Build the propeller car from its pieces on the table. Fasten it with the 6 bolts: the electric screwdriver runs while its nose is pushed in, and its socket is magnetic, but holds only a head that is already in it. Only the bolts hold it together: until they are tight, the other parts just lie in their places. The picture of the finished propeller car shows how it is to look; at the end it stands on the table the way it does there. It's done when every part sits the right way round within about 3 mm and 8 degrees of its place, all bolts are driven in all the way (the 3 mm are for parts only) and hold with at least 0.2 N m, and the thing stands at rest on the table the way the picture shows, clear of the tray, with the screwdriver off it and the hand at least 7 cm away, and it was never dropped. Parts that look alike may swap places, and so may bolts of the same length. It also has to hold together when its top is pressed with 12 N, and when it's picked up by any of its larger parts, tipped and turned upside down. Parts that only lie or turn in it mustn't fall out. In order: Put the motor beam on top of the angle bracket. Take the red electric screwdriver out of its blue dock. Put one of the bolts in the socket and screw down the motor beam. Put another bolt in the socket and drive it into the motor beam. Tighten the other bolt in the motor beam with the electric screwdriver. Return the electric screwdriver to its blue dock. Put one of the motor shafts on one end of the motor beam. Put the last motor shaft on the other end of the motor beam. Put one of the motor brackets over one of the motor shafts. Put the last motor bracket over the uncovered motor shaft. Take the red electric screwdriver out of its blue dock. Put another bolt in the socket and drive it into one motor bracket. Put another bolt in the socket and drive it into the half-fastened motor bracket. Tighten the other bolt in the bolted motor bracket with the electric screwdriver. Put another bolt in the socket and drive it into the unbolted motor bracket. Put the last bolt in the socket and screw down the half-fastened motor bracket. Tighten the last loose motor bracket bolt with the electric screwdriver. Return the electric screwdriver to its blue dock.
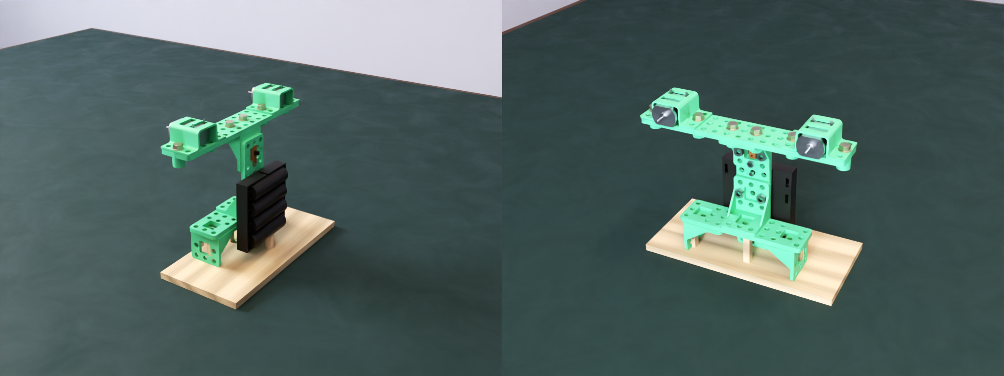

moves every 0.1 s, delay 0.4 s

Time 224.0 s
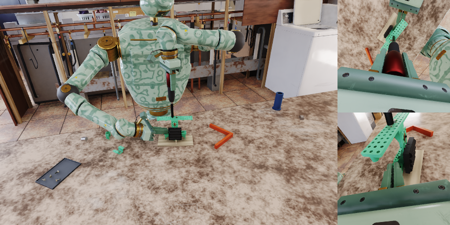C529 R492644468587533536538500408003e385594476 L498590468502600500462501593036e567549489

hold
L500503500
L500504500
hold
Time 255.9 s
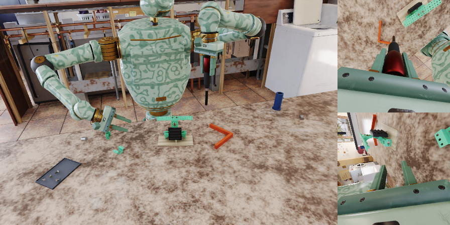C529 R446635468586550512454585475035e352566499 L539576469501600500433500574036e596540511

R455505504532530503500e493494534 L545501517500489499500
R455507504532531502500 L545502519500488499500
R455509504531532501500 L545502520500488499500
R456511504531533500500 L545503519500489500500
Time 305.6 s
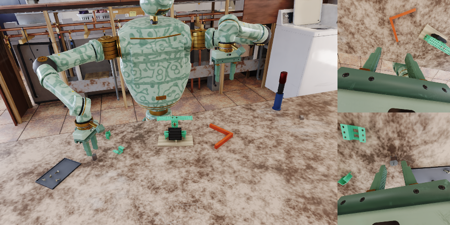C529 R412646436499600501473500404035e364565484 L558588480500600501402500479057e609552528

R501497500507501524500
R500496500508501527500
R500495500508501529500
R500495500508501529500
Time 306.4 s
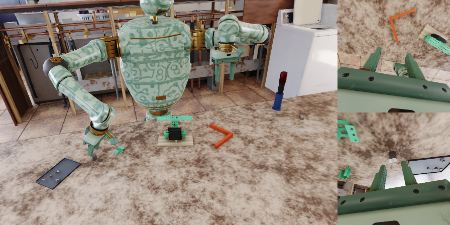C529 R412644436454587515471502404035e387562467 L558588480500600501402501479057e609552528

R500499501502500508500
hold
R500500501500500501500
R500500501
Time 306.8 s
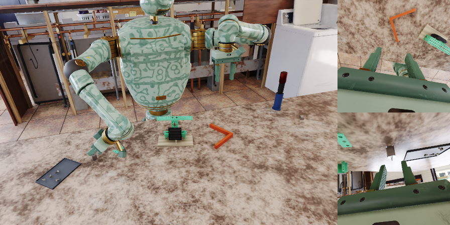C529 R412643436426563524469501405035e409564460 L558588480500600501402500479057e609552528

hold
hold
hold
hold
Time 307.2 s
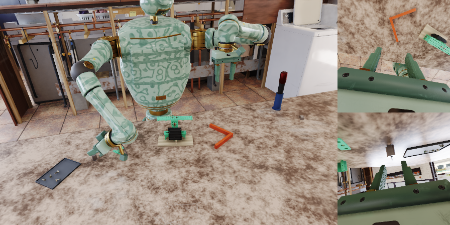C529 R412643436421556526469500405035e414565459 L557588480500600501402500479057e609552528

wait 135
R500500500500500498500
R500500500499500494500
R499500501497500490500
R499500501495500484500
R499500501494499478500
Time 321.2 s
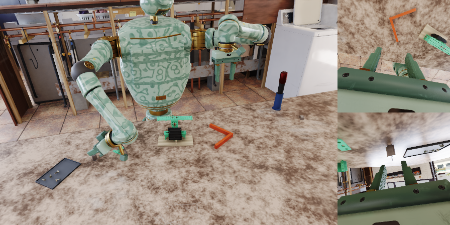C529 R412643436421556526469500405035e414565459 L558588480500600501402500479057e609552528

R498501501493499474500
R499501500492500472500
R500502500491500472500
R501503500491499472500
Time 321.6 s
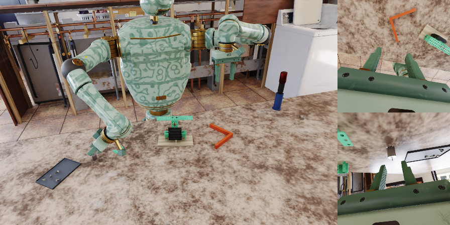C529 R412643436434572522470501405035e405563461 L558588480500600501402500479057e609552528

R501503500492499474500
R500502500494499477500
R500501500495499483500
R500501501496500489500
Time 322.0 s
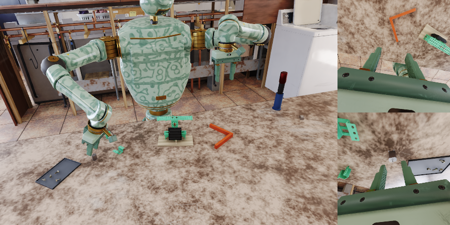C529 R412644436468594510472501404035e381562470 L558588480500600501402500479057e609552528

R501501501498500494500
R500500501
hold
hold
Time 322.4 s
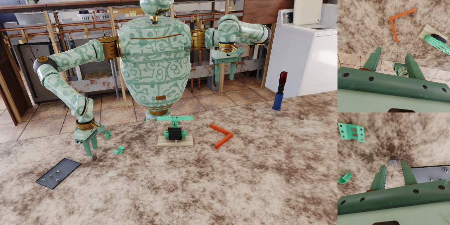C529 R412645435497600501473500404035e366565482 L557588480500600501402500479057e609552528

hold
hold
hold
R500500500
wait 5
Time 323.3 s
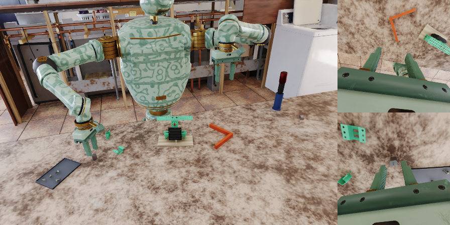C529 R412645436500600500473500404035e364565484 L558588480500600501402500479057e609552528

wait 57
R500500501501500503500
R500500501503500508500
R501500500505501514500
R501499500506501520500
R501497500507501525500
R500496500508501528500
R500496500509501529500
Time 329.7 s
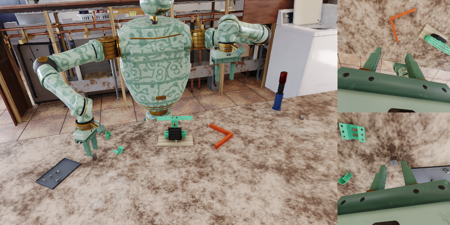C529 R412646436495600502473501404035e366565482 L557588480500600501402500479057e609552528

R500495500509501529500
R500496501507500528500
R500497501506500525500
R500498501505500519500
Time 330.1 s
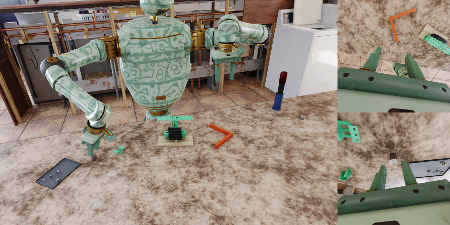C529 R412645436462591513471501404035e382563469 L558588480500600501402501479057e609552528

R500499501503500513500
R500499501502500508500
hold
hold
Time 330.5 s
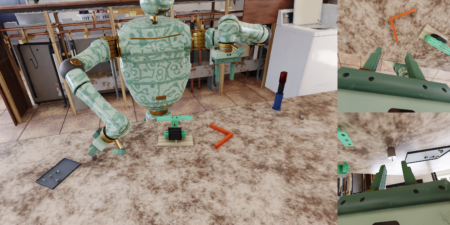C529 R412643436429567523470501405035e406563460 L558588480500600501402500479057e609552528

hold
hold
hold
hold
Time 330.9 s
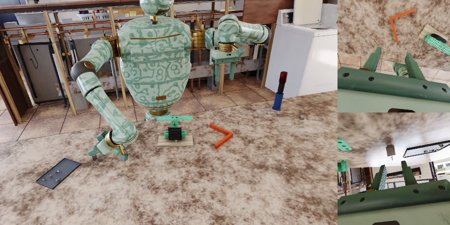C529 R412643436421556525469500405035e415565459 L558588480500600501402500479057e609552528

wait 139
R499500501499500498500
R499501501498500493500
R499501501497500487500
R498500501495500482500
R498501501493500477500
R499501501492499474500
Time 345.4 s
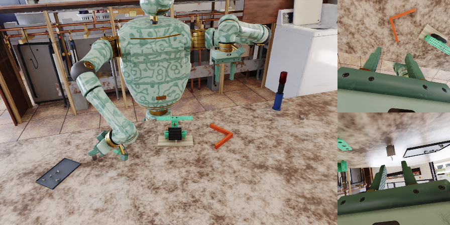C529 R412643436422557525470500405035e414565459 L558588480500600501402500479057e609552528

R500501501492499472500
R501502501492499471500
R501503501492499472500
R501503500493499475500
